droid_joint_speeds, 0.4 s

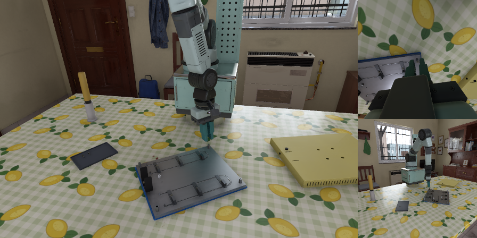R joints 5 48 18 143 42 -13 104, 267 48 819, -1 9 -100, -66 75 7, 14. Camera 1001 154 1282, -85 -25 -46, -26 96 -4

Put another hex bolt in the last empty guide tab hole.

[-0.22, 0.02, -0.09, -0.02, 0.23, -0.08, 0.08, 0.85]
